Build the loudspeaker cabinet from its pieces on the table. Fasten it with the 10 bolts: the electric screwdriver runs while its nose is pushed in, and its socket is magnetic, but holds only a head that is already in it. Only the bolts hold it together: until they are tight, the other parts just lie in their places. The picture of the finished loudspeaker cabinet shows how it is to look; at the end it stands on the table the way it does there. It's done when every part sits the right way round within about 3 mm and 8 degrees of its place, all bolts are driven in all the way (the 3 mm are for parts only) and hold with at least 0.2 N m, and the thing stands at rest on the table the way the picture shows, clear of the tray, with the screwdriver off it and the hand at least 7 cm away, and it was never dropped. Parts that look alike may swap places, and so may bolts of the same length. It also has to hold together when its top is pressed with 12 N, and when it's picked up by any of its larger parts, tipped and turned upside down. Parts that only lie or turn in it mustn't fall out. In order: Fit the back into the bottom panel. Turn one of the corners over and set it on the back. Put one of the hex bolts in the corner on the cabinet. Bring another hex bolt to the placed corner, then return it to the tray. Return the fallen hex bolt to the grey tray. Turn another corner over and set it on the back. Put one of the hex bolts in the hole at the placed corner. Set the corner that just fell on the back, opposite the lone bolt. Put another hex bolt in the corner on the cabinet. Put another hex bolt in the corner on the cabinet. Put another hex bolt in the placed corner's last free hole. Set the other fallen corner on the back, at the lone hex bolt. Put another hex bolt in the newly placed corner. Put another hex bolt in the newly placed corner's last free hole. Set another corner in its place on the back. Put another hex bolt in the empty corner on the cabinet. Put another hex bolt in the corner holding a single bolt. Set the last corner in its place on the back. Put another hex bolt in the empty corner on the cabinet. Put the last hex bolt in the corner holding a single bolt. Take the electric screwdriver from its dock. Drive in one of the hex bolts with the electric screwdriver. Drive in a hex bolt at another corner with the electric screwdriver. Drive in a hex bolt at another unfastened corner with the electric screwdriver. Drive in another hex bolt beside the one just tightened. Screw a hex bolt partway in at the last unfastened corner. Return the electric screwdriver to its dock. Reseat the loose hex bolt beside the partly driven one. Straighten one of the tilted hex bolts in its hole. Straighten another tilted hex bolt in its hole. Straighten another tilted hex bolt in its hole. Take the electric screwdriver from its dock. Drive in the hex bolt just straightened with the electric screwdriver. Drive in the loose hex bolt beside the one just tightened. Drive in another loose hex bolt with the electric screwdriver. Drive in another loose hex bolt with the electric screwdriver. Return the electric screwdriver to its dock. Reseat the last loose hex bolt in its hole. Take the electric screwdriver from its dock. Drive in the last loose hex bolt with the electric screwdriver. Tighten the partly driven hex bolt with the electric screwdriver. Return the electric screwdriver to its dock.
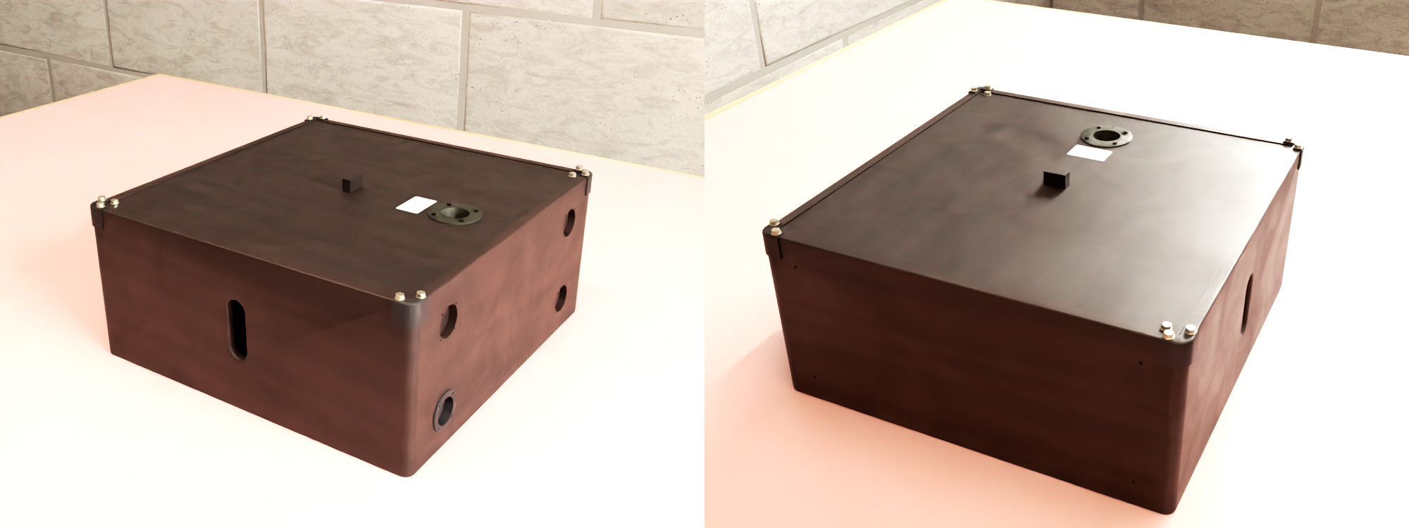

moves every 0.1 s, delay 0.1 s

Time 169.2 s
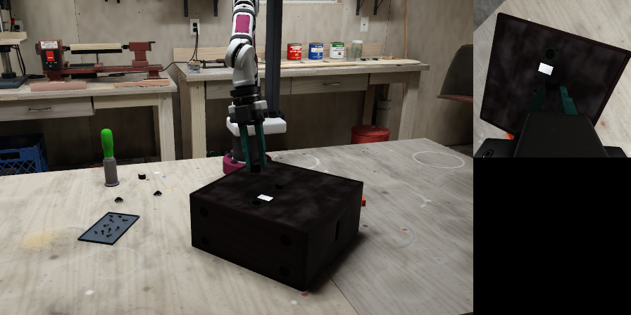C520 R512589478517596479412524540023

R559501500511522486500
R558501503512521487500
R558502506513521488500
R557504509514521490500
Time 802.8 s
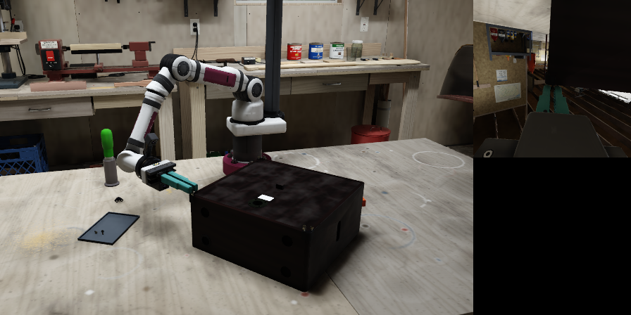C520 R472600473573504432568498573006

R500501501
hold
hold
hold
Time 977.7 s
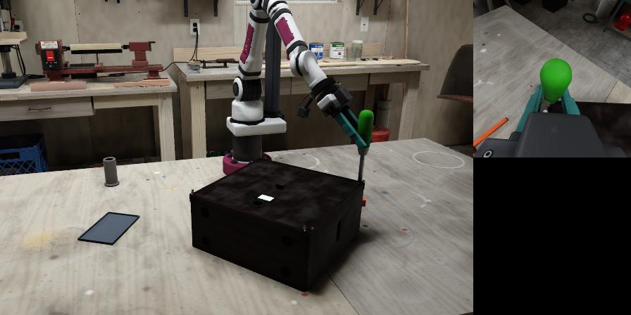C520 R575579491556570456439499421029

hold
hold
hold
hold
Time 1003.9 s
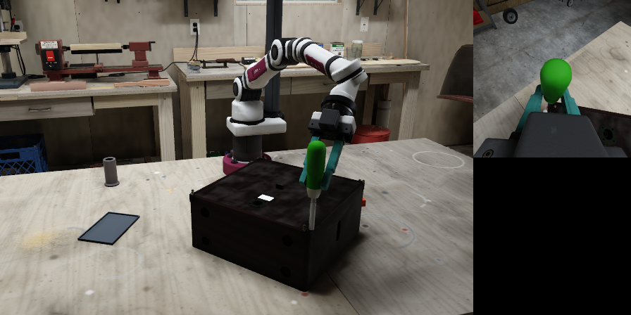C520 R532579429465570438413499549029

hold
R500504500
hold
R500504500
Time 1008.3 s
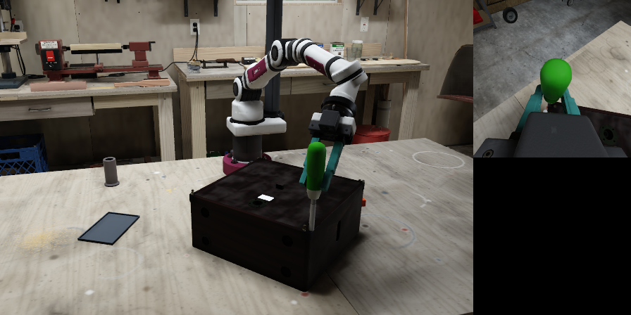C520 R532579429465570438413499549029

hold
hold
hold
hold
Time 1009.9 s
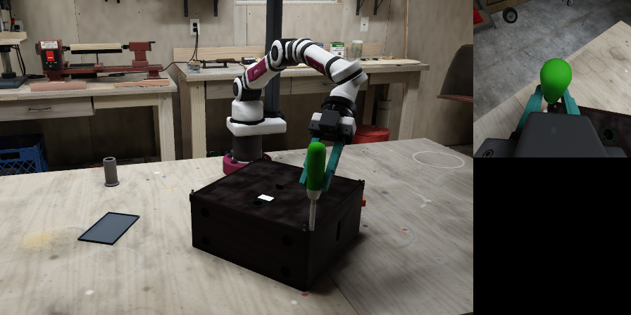C520 R532579429465570438413499549029

hold
hold
hold
hold
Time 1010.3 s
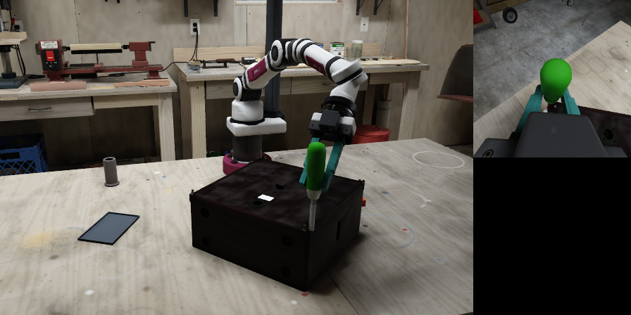C520 R532579429465570438413499549029

hold
hold
hold
hold
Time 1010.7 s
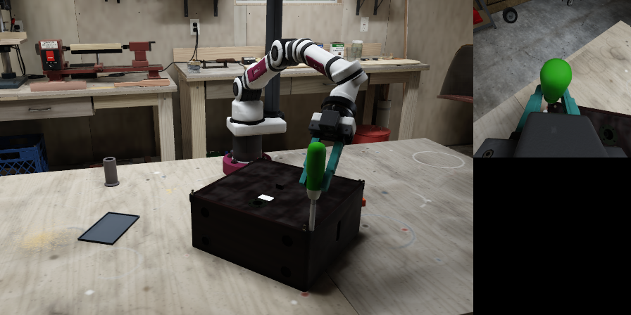C520 R532579429465570438413499549029

hold
hold
hold
hold
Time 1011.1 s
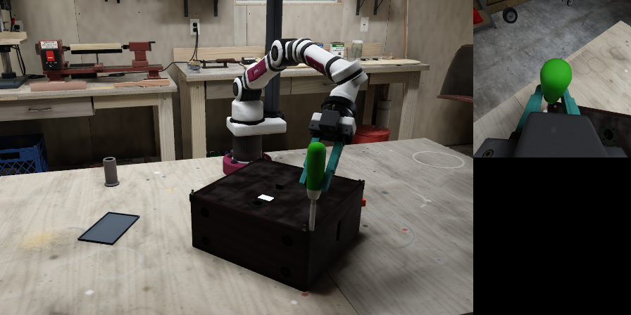C520 R532579429465570438413499549029

hold
hold
hold
hold
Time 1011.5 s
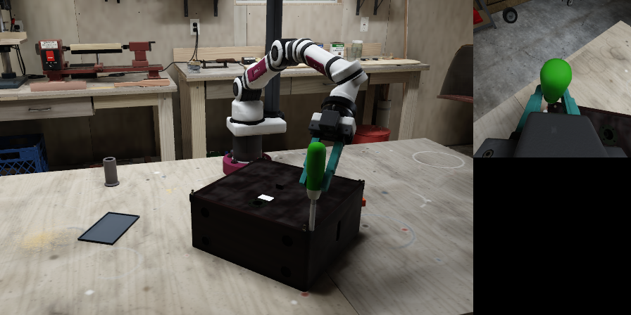C520 R532579429465570438413499549029

hold
hold
hold
hold
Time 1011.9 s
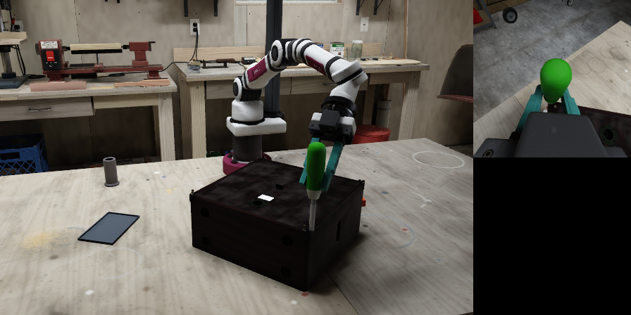C520 R532579429465570438413499549029

hold
hold
hold
hold
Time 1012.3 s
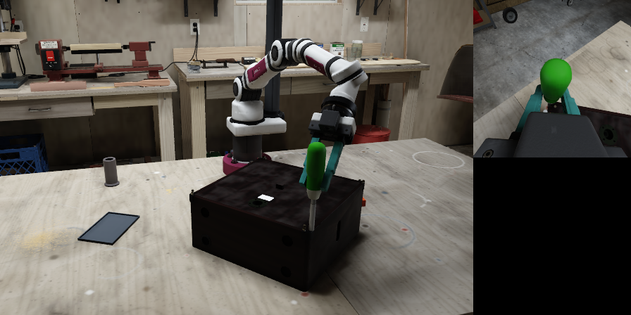C520 R532579429465570438413499549029

hold
hold
hold
hold
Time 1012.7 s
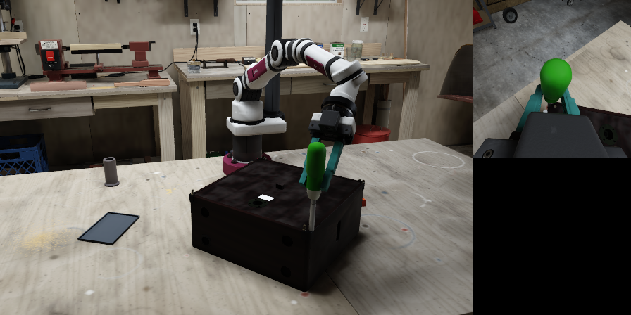C520 R532579429465570438413499549029

hold
hold
hold
hold
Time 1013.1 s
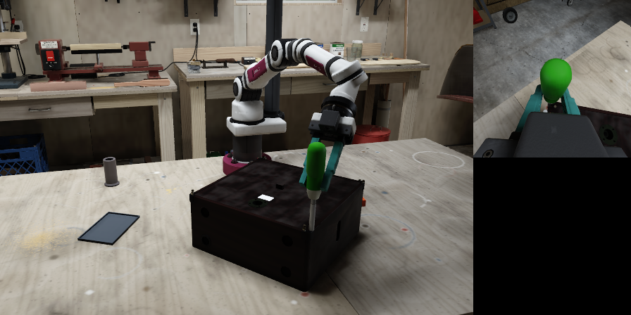C520 R532579429465570438413499549029

hold
hold
hold
hold
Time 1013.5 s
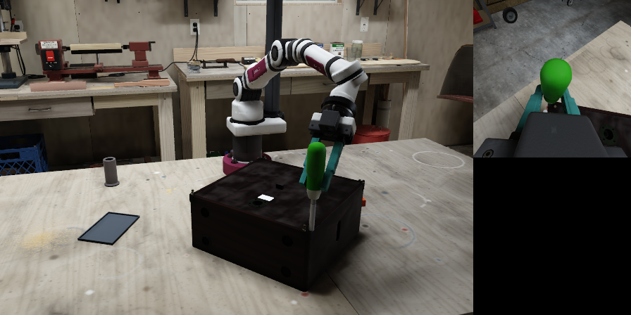C520 R532579429465570438413499549029

hold
hold
hold
hold
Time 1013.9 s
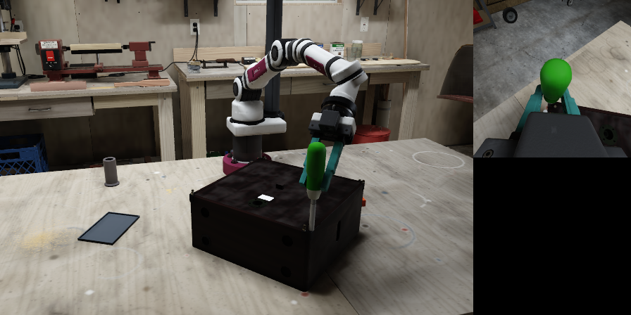C520 R532579429465570438413499549029

hold
hold
hold
hold
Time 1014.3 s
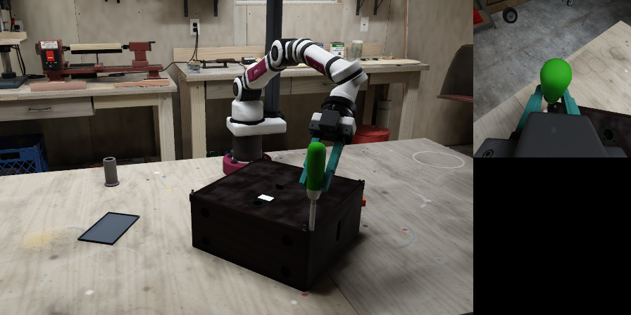C520 R532579429465570438413499549029

hold
hold
hold
hold
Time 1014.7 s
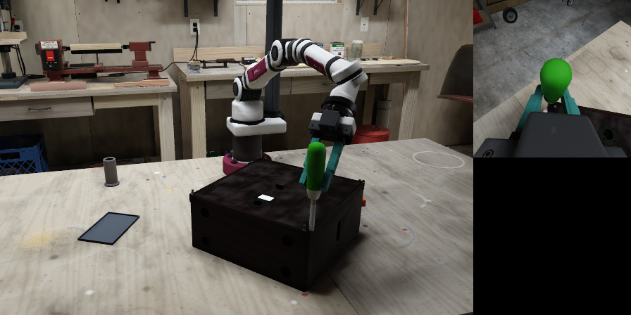C520 R532579429465570438413499549029

hold
hold
hold
hold
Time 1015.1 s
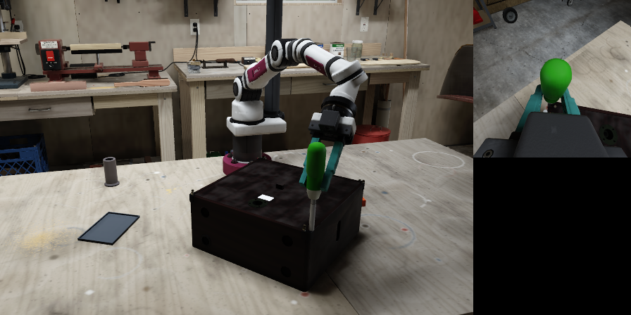C520 R532579429465570438413499549029

hold
hold
hold
hold
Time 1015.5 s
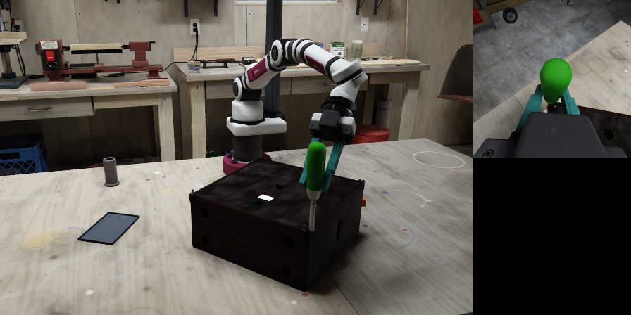C520 R532579429465570438413499549029

hold
hold
hold
hold
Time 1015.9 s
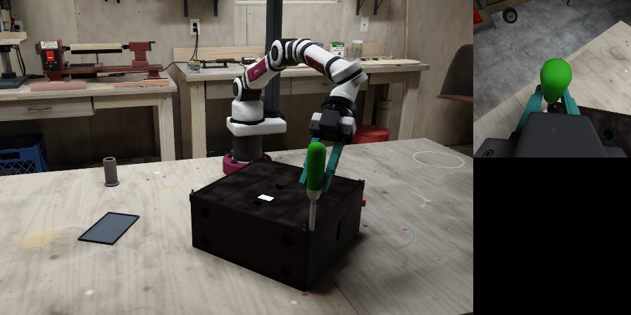C520 R532579429465570438413499549029

hold
hold
hold
hold
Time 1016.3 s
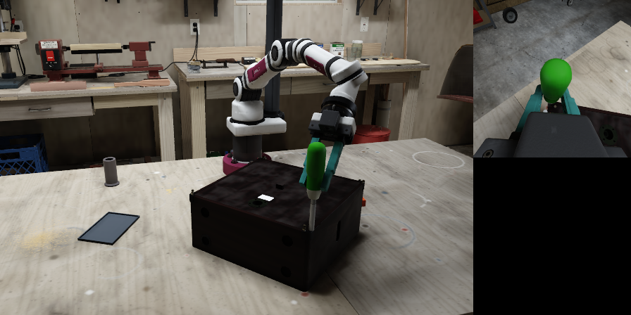C520 R532579429465570438413499549029

hold
hold
hold
hold
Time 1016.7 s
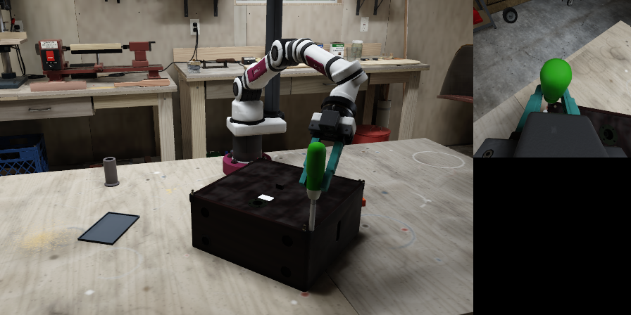C520 R532579429465570438413499549029

hold
hold
hold
hold
